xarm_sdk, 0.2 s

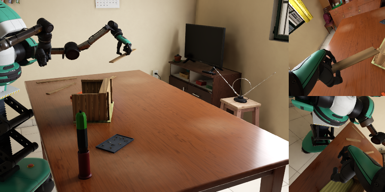R 428 -109 268, 15 -14 -98, -73 65 -20, 20, tips 16 22 106, 17 72 107, 6 43 74, -10 41 66, -21 39 60. L 690 389 255, -2 -19 -98, -98 18 -1, 16, tips 16 -26 107, 17 -68 107, 6 -45 63, -10 -43 56, -22 -42 51. Base. Camera 1314 -1399 582, -25 92 -30, 96 26 0
right.set_servo_cartesian([427.9, -109.5, 267.7, -168.4, -0.3, -131.8])
right.set_gripper_position(177)
right.move_thumb(16.5, 22.4, 106.3)
right.move_index(16.8, 71.6, 107.2)
right.move_middle(6.2, 43.1, 73.9)
right.move_ring(-9.8, 40.6, 65.9)
right.move_little(-20.9, 39.1, 59.5)
left.set_servo_cartesian([690.3, 388.7, 254.6, -179.3, -11.2, -100.5])
left.set_gripper_position(138)
left.move_thumb(16.5, -25.8, 106.7)
left.move_index(17.2, -68.0, 107.0)
left.move_middle(6.3, -44.8, 62.6)
left.move_ring(-10.0, -43.4, 55.7)
left.move_little(-21.8, -41.5, 51.0)
base.move(0.0, 0.0, 0.0)

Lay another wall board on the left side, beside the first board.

right.set_servo_cartesian([427.8, -109.5, 267.8, -168.4, -0.3, -131.8])
right.set_gripper_position(175)
right.move_thumb(16.5, 22.9, 106.3)
right.move_middle(6.2, 43.1, 73.3)
right.move_ring(-9.8, 40.8, 65.5)
right.move_little(-20.9, 39.1, 58.9)
left.set_servo_cartesian([687.5, 346.5, 249.1, -178.1, -11.1, -97.3])
left.set_gripper_position(2)
left.move_thumb(17.6, -34.1, 103.5)
left.move_index(18.5, -59.4, 103.5)
left.move_ring(-10.2, -43.7, 55.4)
left.move_little(-21.2, -40.7, 51.8)
base.move(-0.1, 0.1, 0.0)
